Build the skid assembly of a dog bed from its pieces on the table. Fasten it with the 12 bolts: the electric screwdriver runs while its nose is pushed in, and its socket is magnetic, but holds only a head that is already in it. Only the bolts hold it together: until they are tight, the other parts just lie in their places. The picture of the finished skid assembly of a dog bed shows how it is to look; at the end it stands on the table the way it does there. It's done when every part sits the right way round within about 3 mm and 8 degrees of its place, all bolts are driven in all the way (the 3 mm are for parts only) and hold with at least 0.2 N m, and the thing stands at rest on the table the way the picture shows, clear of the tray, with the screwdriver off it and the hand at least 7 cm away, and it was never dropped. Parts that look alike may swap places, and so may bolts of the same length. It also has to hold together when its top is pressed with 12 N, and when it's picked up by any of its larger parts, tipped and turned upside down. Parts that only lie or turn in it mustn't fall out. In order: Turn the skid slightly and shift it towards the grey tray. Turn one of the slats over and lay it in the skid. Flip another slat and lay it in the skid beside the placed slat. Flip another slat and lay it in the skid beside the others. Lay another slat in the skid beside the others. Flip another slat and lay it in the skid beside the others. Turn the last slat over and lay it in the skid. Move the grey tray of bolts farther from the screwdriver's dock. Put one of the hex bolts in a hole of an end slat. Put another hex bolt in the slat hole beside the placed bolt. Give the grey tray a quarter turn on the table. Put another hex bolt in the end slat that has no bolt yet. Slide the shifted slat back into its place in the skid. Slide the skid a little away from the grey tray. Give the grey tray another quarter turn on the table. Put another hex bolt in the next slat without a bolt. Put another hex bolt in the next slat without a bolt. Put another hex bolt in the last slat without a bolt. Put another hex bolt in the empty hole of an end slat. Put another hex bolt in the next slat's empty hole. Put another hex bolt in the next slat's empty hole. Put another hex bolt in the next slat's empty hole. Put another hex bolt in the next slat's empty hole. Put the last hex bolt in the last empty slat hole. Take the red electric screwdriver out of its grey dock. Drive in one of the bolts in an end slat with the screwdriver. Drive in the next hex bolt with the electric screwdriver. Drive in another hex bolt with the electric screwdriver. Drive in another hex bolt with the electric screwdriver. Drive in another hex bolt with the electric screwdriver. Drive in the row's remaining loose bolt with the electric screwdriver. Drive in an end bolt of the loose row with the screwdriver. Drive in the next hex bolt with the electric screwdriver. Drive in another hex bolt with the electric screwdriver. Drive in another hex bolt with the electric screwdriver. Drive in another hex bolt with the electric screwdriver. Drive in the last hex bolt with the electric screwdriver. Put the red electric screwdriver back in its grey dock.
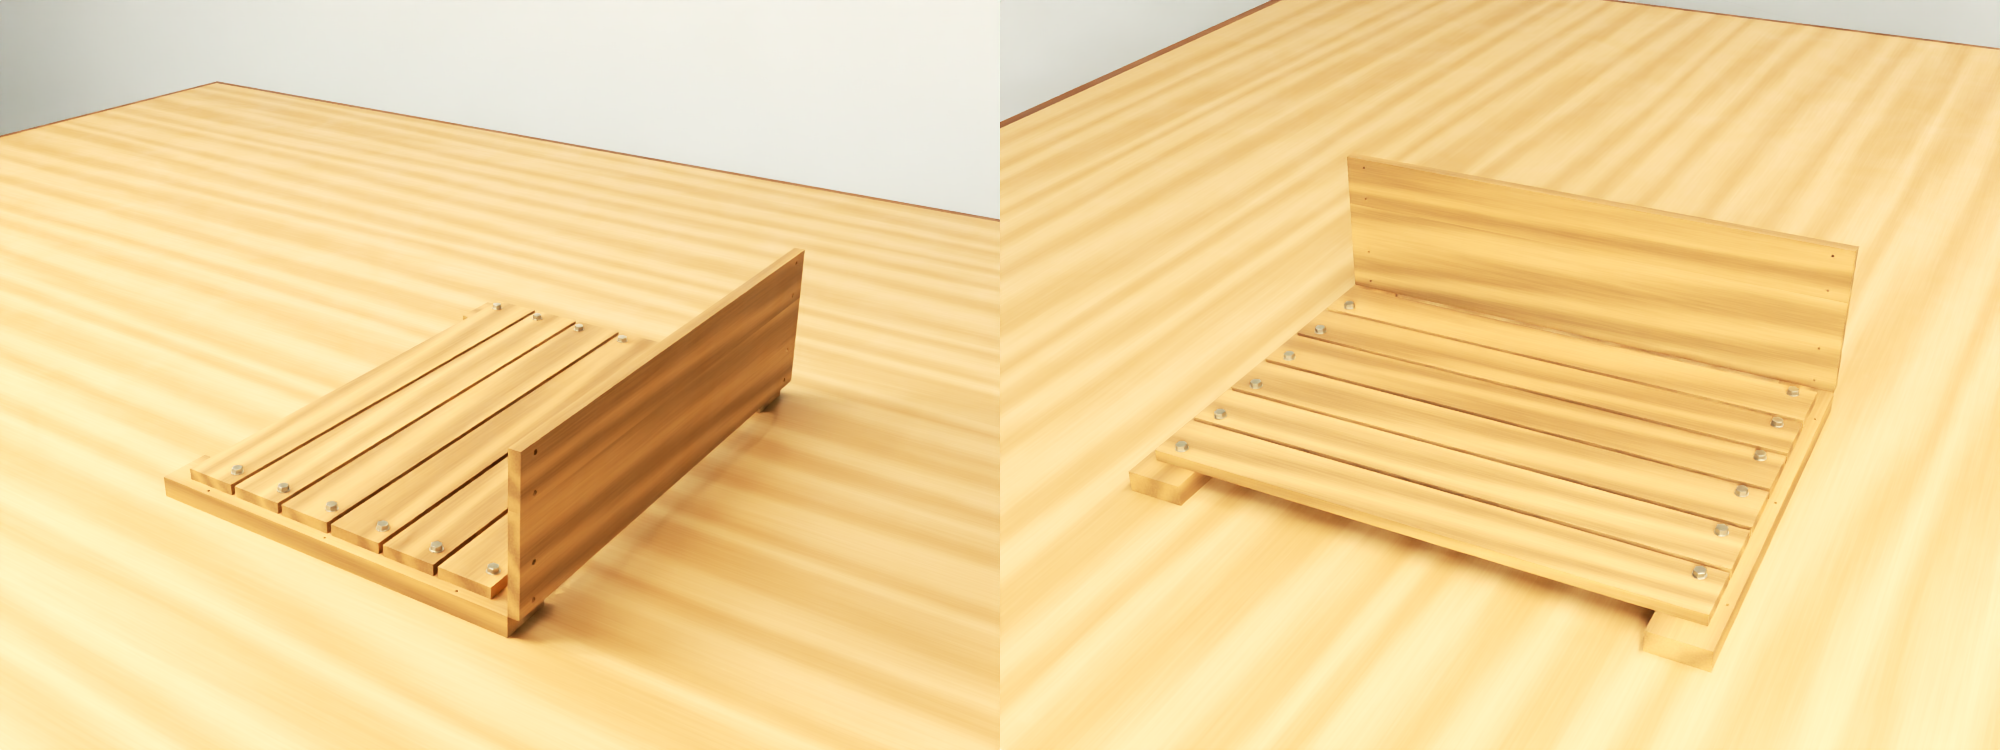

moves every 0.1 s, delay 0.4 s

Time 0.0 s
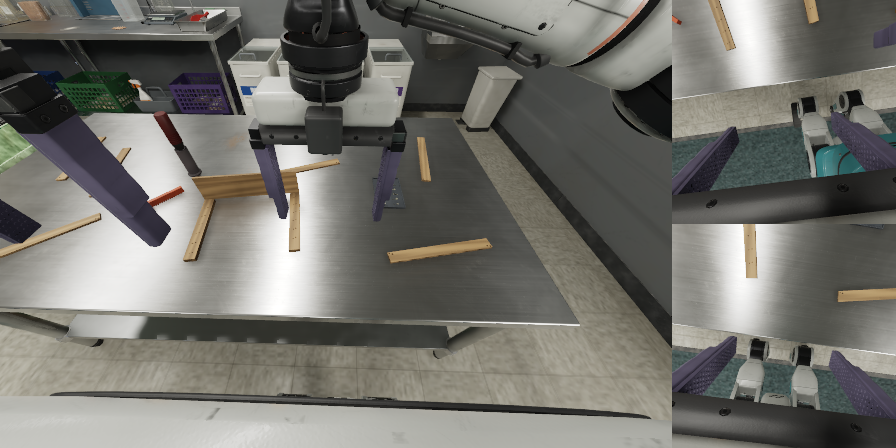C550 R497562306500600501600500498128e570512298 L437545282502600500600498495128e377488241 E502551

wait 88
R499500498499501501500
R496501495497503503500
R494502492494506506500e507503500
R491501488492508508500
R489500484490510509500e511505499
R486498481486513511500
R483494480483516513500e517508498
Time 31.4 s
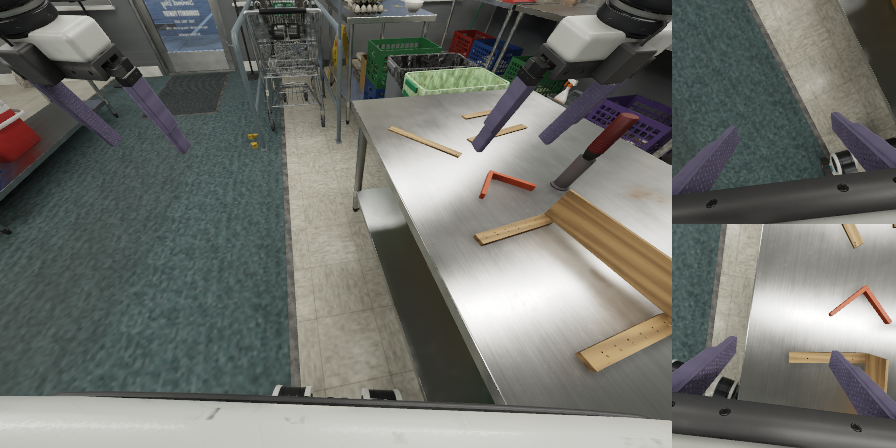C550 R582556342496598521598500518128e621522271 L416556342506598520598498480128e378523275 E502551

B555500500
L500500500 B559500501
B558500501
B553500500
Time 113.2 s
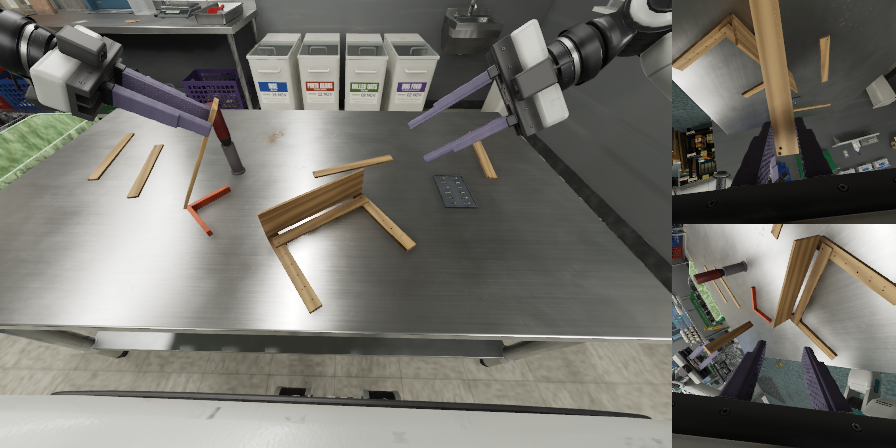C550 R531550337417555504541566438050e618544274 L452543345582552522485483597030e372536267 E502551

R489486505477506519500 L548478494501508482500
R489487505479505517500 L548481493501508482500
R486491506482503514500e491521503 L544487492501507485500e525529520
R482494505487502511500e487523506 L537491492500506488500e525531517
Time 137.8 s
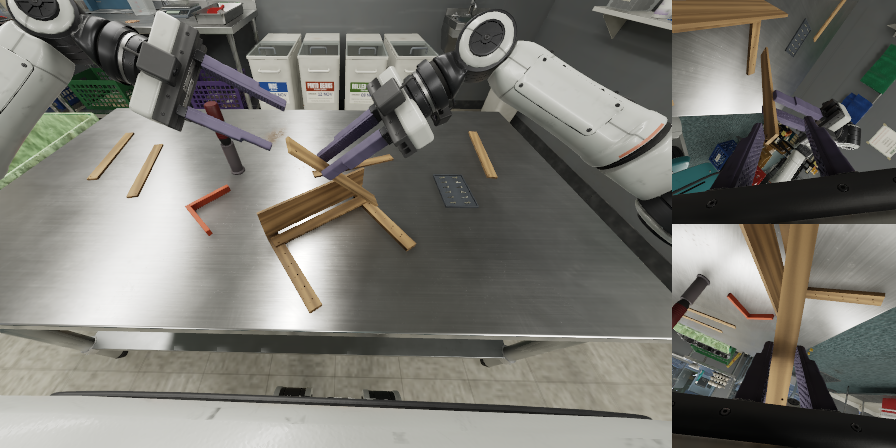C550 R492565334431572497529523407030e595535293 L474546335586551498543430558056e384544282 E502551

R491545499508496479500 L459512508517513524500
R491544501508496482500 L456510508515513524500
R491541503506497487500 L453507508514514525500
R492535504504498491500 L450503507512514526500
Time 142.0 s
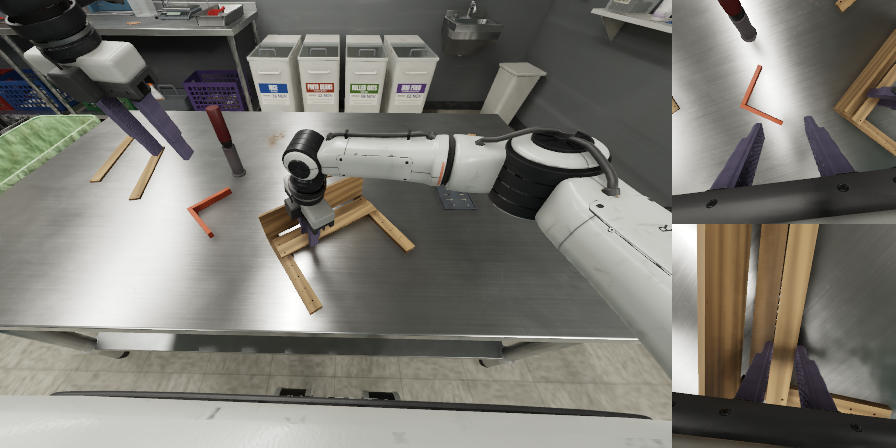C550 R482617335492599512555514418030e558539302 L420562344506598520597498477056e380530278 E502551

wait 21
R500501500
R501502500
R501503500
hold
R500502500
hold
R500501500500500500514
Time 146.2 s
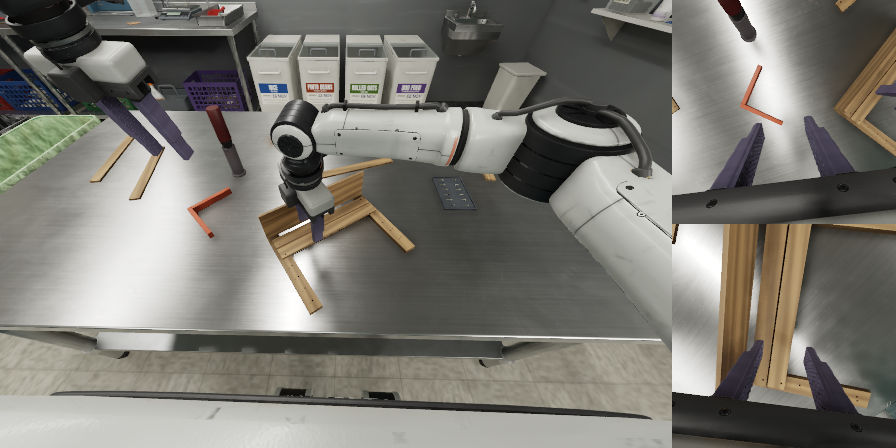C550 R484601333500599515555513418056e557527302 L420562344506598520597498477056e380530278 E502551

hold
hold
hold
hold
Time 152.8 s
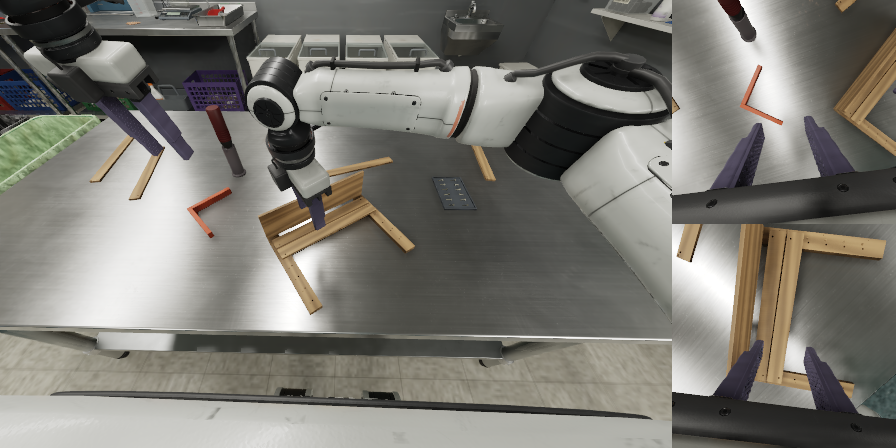C550 R486593332506598517555510417056e556524301 L420562344506598520597498477056e380530279 E502551

R521500501500505500500 L524500512501505500500 B500500434
R517500500500504500500e514497499 L520500509501504501500 B500500430
R511500499499503500500 L514500506500503501500 B500500429
R506500500 L507499503 B500500432
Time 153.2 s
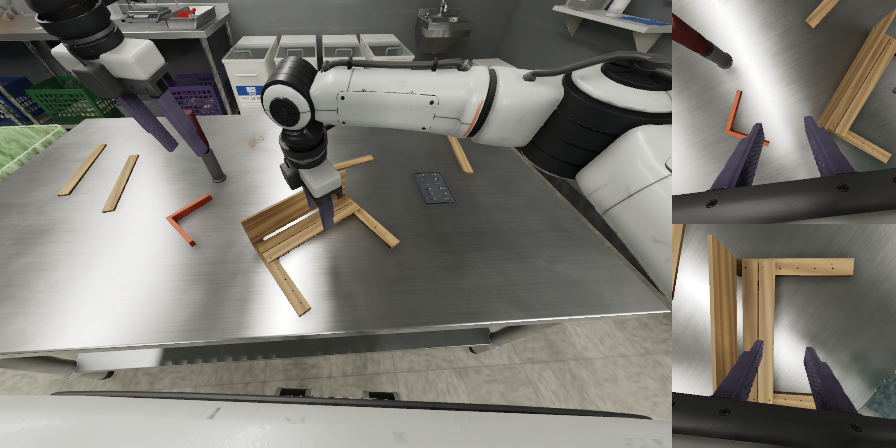C550 R493593333508598517550511414056e565524300 L428562349508598519596498471056e388530288 E502551

R500500500 L499500500 B500500437
R494500500500499500500 L492500497501499499500 B500500445
R488500499500497500500 L486500494501497499500 B500500456
R483500499500496499500 L480500490500496500500 B500500470
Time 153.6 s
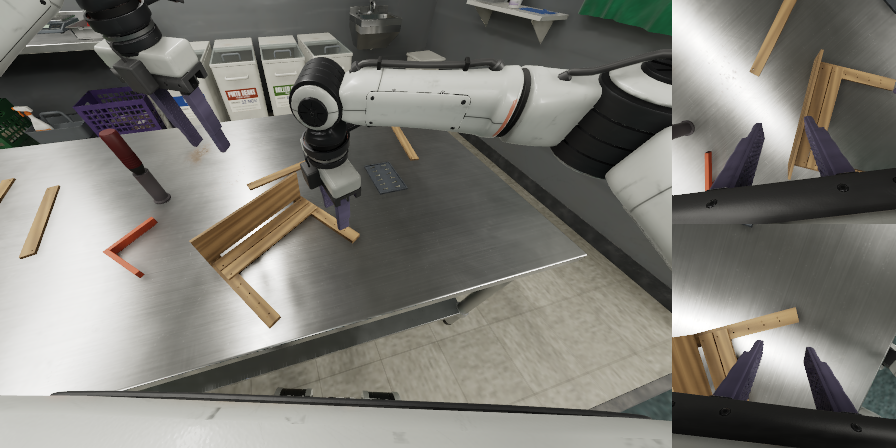C550 R500593333508598516545510411056e569523299 L436562352508598518594499465056e393529292 E502551

R478500499501495499500 L475500487500495500500 B500500484
R475500499501494500500 L473500486500494500500
R478500499500495500500 L476500487500495500500
R485500499500497500500 L483500491500497500500
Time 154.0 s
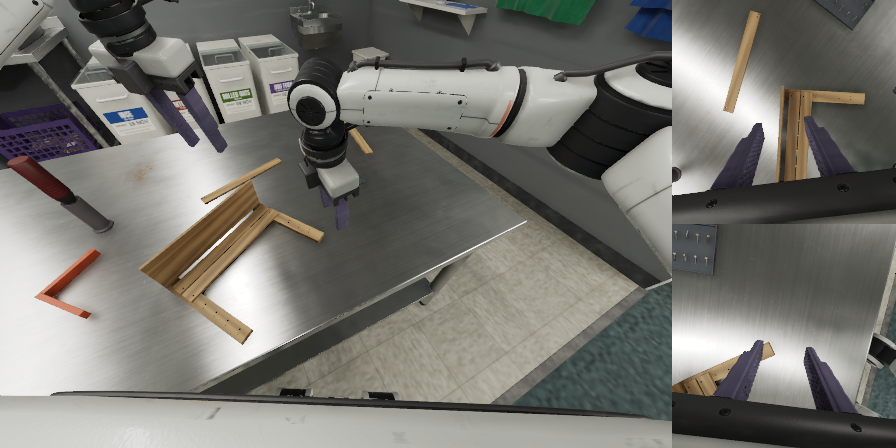C550 R496593333507599516548510413056e564524301 L432562351508598519595498468056e387530287 E502551

R492500499500498500500 L492500495500498500500
L497500498
hold
L500500500
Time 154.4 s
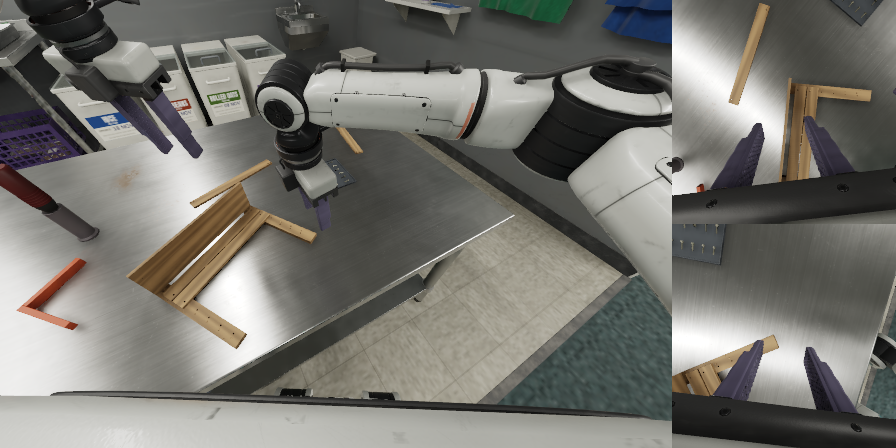C550 R487593332507598516554510417056e555524301 L421562345506598520597499475056e380531279 E502551

hold
hold
hold
hold
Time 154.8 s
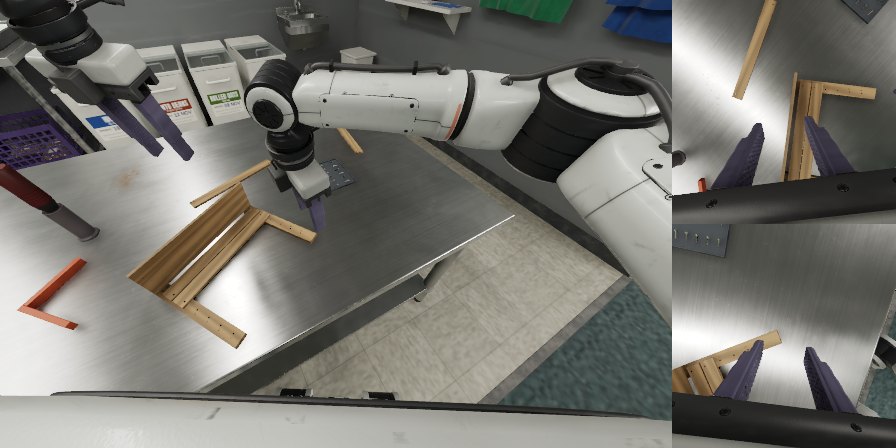C550 R486593332507598516555510417056e555524301 L420562344506598520597499477056e380531278 E502551

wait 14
R501498500500499500500 L499500501500501500500
R505494500500498500500 L496498505501503500500
R511488501500496500500 L493499510502505500500e498494497
R519482501500492499500 L488504517502508499500
R528479502499489498500 L483512523503511499500
R535478503499487498500 L480523527503512499500
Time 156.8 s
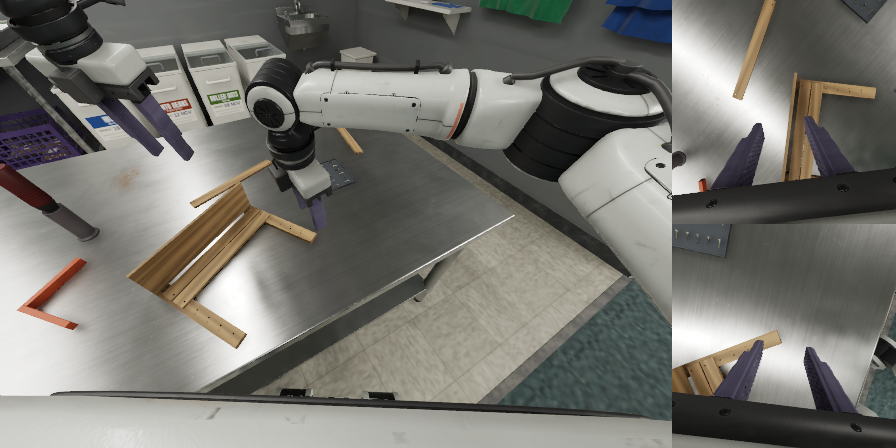C550 R487591332506598517557510419056e556524301 L419562346507598521596499473056e380531278 E502551

R540478504499486498500 L479530528503512499500
R543481503499485498500 L480534527504512499500
R544483502499485498500e541492489 L481537526504511499500
R545485503500486498500 L482539525503510499500
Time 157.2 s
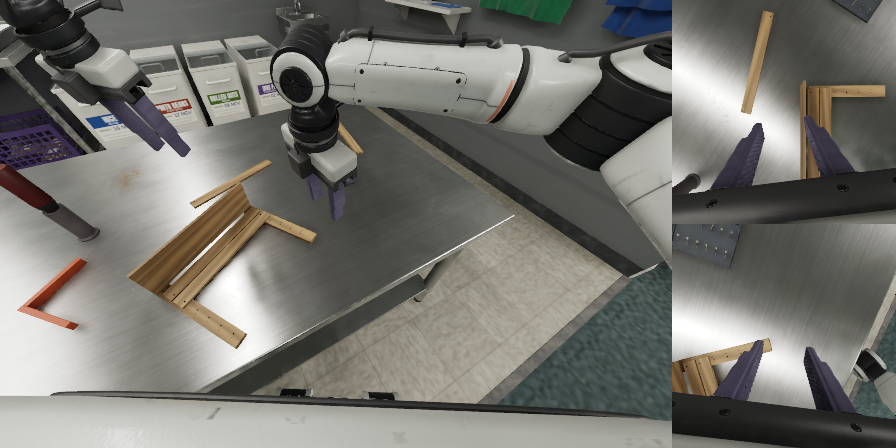C550 R498583333505598517569509428056e568520300 L412567355512597523592498460056e379532278 E502551

R545486504500486498500 L483540523503510499500
R545486505499486498500 L485541522503509499500
R545487505499486498500 L487541519503508499500
R544488504500486498500 L489539515503506499500
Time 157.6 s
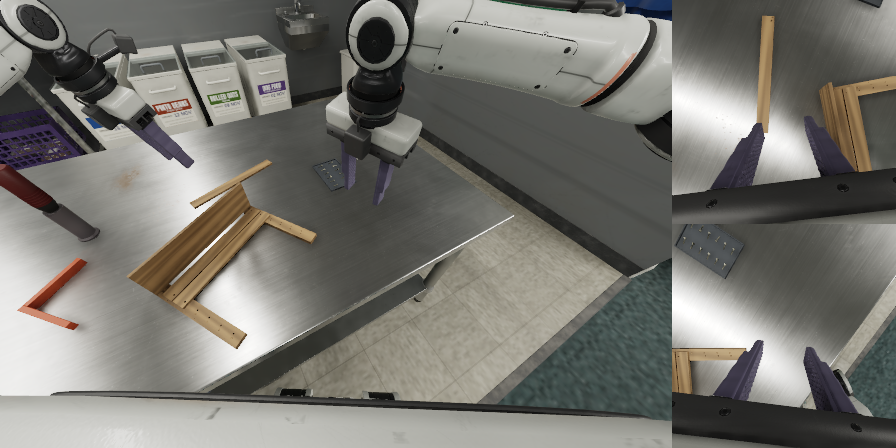C550 R518576334504598518584507446056e586517296 L403584367518595524583498445056e381538280 E502551

R545488503500486498500e530498479 L492534511502504499500
R546489503500487498500 L495524507501502500500
R546490503501486498500 L497514504
R545491503501486498500 L499506502
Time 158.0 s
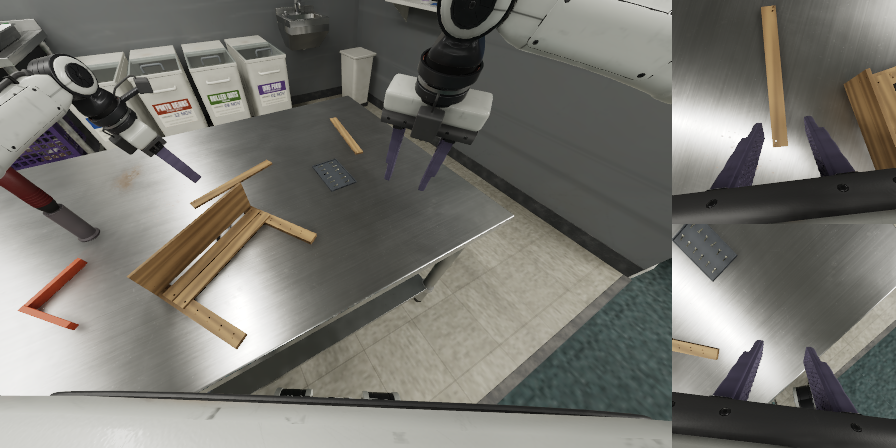C550 R538570336502598519594505466056e602518288 L397602375523594525576498435056e386544283 E502551

R545492503501486498500
R546493503500485498500
R546494503500486498500
R541495504501488498500e514501482 L500500500500501500500
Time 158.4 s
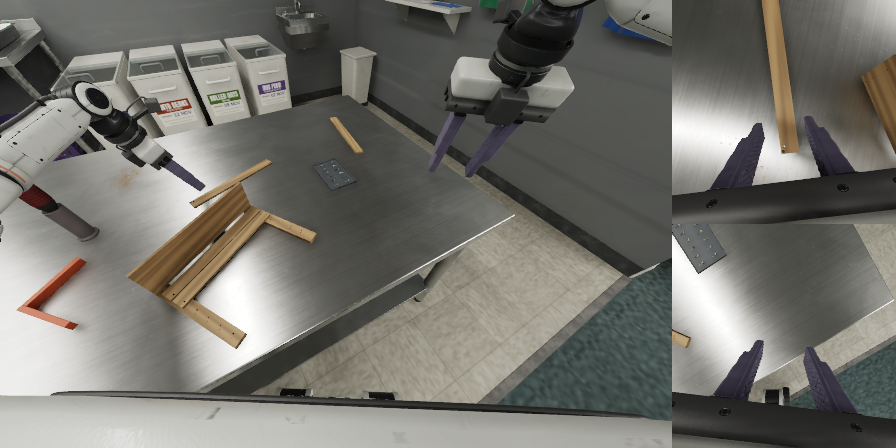C550 R559565337500598520599503486056e614518278 L396608377524594525574499433056e388547285 E502551

R533497504501490498500
R523499502501493498500
R514501501501496499500
hold
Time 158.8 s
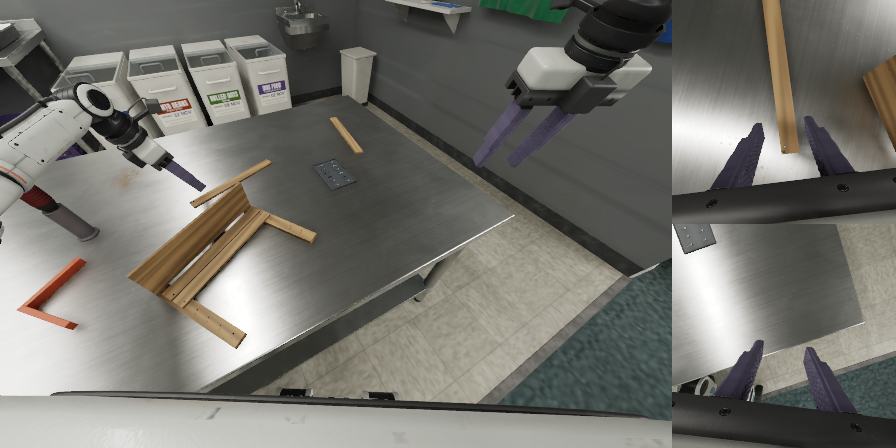C550 R579562339497598521600501508056e622520269 L395608377524594525574499433056e388547285 E502551

R501500500
hold
hold
hold
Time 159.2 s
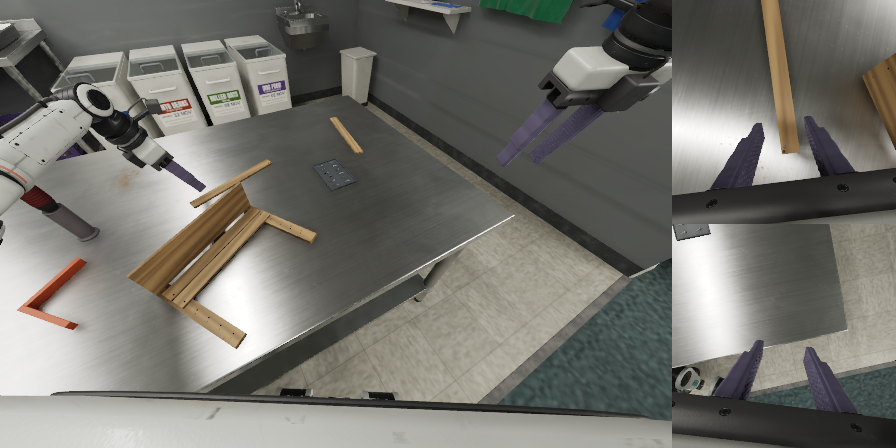C550 R586562339497598522599500515056e624521266 L396608377524594525574499432056e388547285 E502551

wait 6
L500501500500500500494
L500506499
L500513498
L500519498
L500522499
L500521499
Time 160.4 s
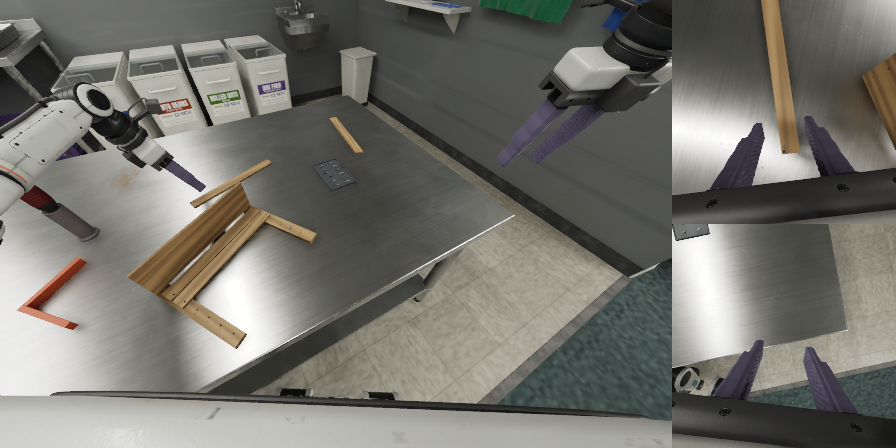C550 R586562339497598522599500515056e624521266 L396609377524594525574499432056e388547285 E502551

L500516499
L500510500
L500506501
hold
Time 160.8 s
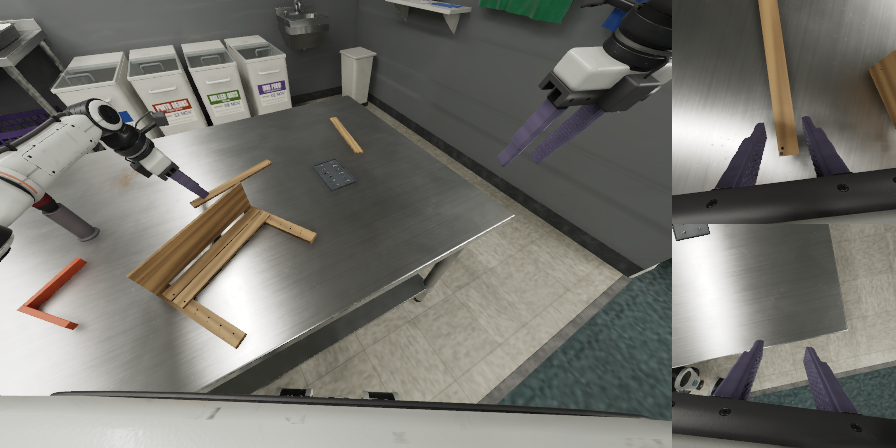C550 R586562339497598522599500515056e624521266 L395617376524594525574499433050e389551285 E502551

hold
L500499500500500500470
hold
L500500500
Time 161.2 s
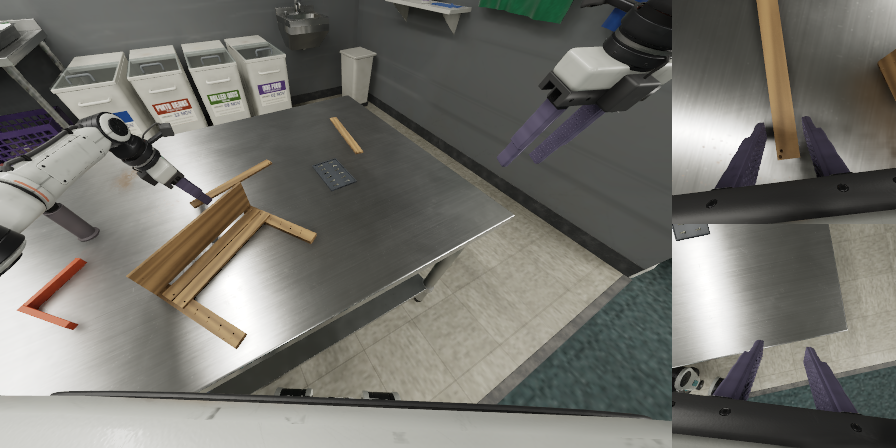C550 R586562339497598522599500515056e624521266 L396622377524594525574499432050e390552285 E502551

hold
hold
hold
hold
hold
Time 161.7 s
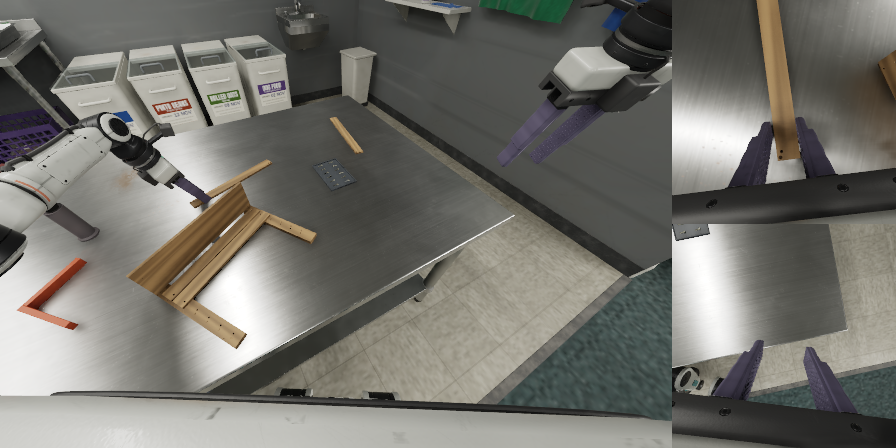C550 R586562339497598522599500515056e624521266 L396621377524594525574499432030e390552285 E502551

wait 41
L500497500
L500493499
L502485499500500499500
R500500500500500500494 L506477498499499496500e494489498
R498499503 L513469494498499492500
R494497509500500501500 L521464490497498488500
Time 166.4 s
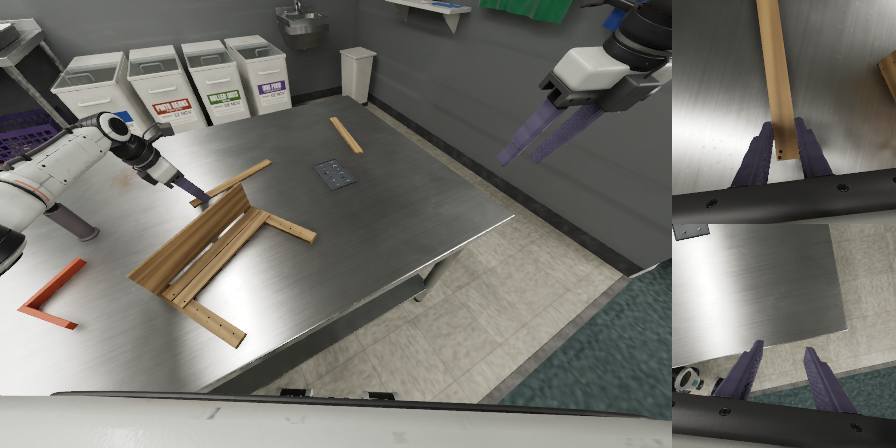C550 R586562339497598522599500515056e624521266 L396620376524594525574499432030e389552285 E502551

R486493517500499504504 L531464487496498484500
R478492525500498507500e485493519 L537467484495497480500
R470491529501497512500 L542470482495497479500
R463491530501496517500 L544472481495497478500
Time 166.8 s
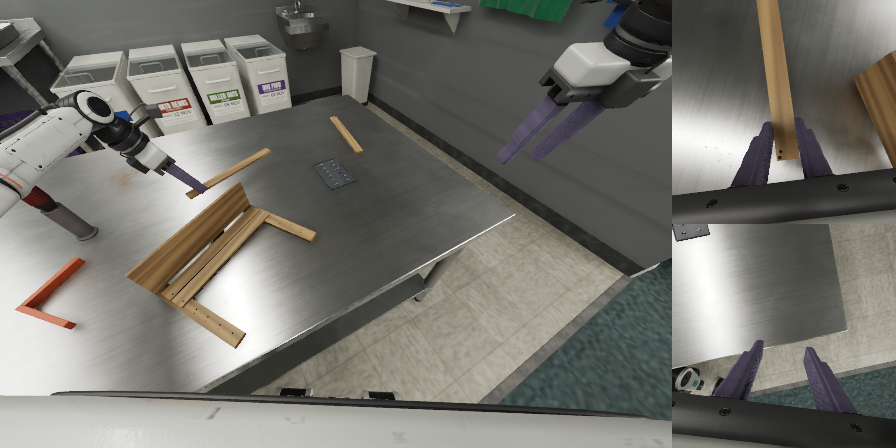C550 R584560341496598521599501515056e623520268 L401607374534591523575489434030e386547283 E502551

R458492526501494523500 L546474481495497478500
R455493520502493527500 L546476481495497478500
R455495511503493529500 L547477480496498478500
R456497504502493530500e504525499 L547477480497498478500
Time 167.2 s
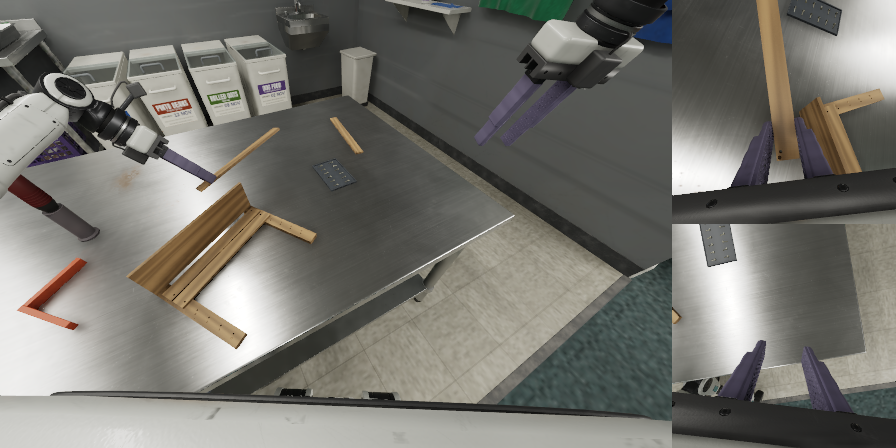C550 R572557353478595521596518519050e615520277 L420594366559579519570462440030e382548279 E502551

R458499498502493531500 L546478481497497479500
R460500493502493531500 L546479481497497479500
R463501490502493530500 L546481481497497478500
R464500487503494530500 L545479482498497479500
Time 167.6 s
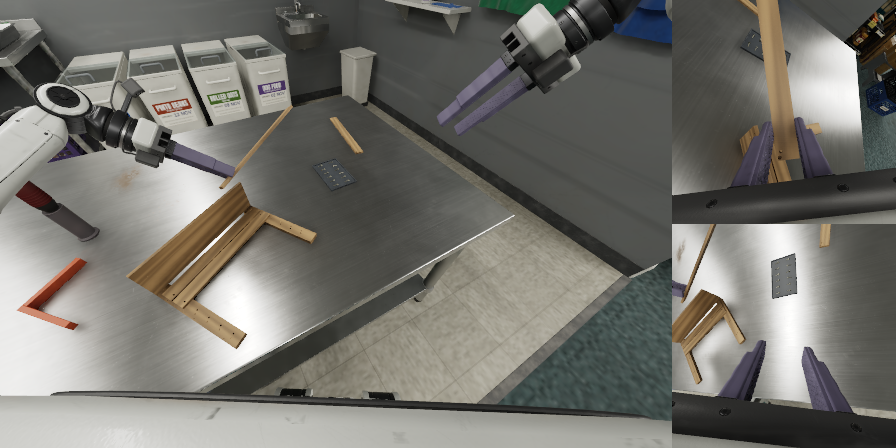C550 R551556359438576518577556530050e613530280 L441585357580557518556438445030e378554271 E502551

R464501483502494530500e501540491 L545480482498497479500e497519488
R466501482502494529500e495544493 L546481483498497479500
R467500484502495524500e486548495 L546481484498497479500
R467499486501496518500e481541497 L546480484499497480500
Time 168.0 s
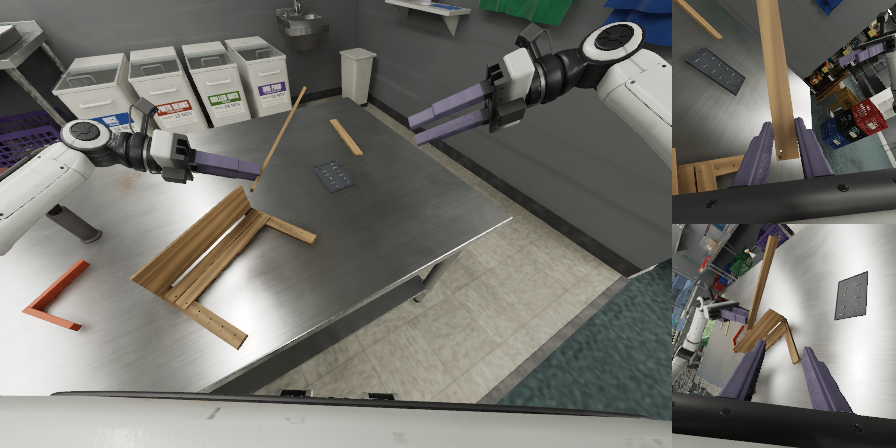C550 R534557354409539512541583539050e615547277 L462577348593531521537421451030e377562264 E502551

R468500490500498510500 L543484486500497482500
R469500496500499504500 L540486490500498484500
R472500498 L532489493499499489500e523528500
R475501500500500501500 L521493495500499494500
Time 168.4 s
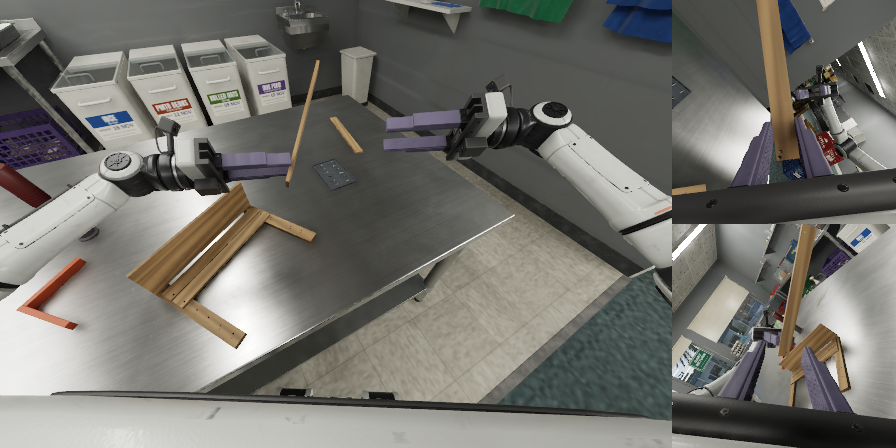C550 R519555347400504505506590543050e610564275 L483566341597501525513412455030e379570261 E502551

R480500500 L511496497500499497500
R487501500 L504499499500500499500
R493501500 L501500500
hold
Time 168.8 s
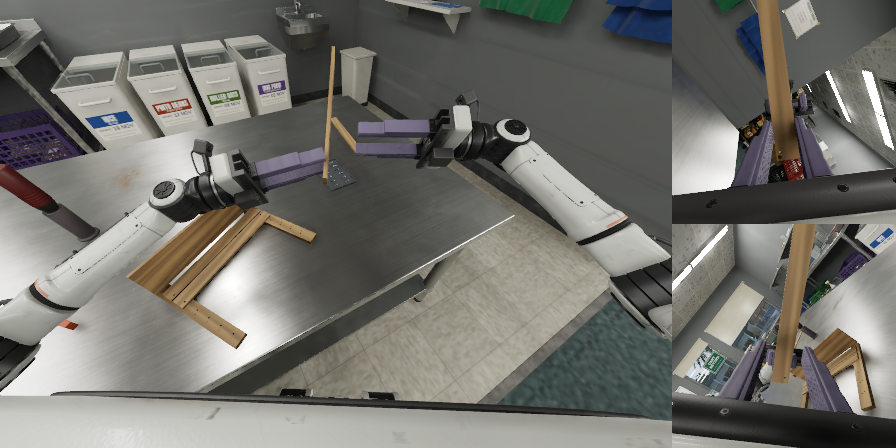C550 R506555346400500504501590543050e604568277 L497561338595484527498411455030e388581261 E502551

hold
hold
hold
hold
